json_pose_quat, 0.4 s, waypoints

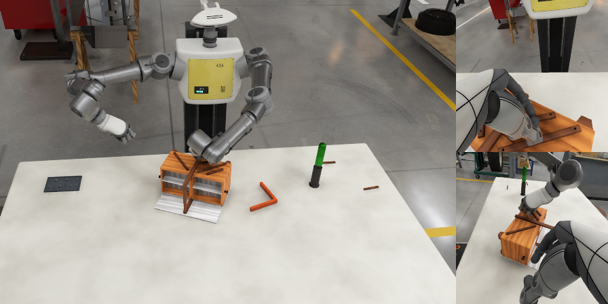R 524 -400 293, -41 7 -91, 38 92 -10, 12, tips 16 31 122, 18 71 124, 7 47 80, -11 43 71. L 551 -59 172, -8 41 -91, 90 42 11, 0, tips 18 -42 123, 19 -60 123, 7 -48 68, -11 -47 60. Base. Camera 2007 -248 1333, -78 15 -60, 15 99 5
{"right": {"position": [0.524, -0.400, 0.293], "rotation": [0.215, -0.202, -0.956, 0.006], "gripper": 0.012, "thumb": [0.016, 0.031, 0.122], "index": [0.018, 0.071, 0.124], "middle": [0.007, 0.047, 0.080], "ring": [-0.011, 0.043, 0.071]}, "left": {"position": [0.551, -0.059, 0.172], "rotation": [0.147, -0.514, -0.830, -0.157], "gripper": 0.000, "thumb": [0.018, -0.042, 0.123], "index": [0.019, -0.060, 0.123], "middle": [0.007, -0.048, 0.068], "ring": [-0.011, -0.047, 0.060]}, "base": [0.000, 0.000, 0.000]}

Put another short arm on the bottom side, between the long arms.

{"right": {"gripper": 0.011, "thumb": [0.017, 0.031, 0.122], "ring": [-0.011, 0.044, 0.071]}, "left": {"position": [0.551, -0.057, 0.159], "rotation": [0.150, -0.496, -0.842, -0.150], "thumb": [0.018, -0.048, 0.120], "index": [0.020, -0.055, 0.121]}}
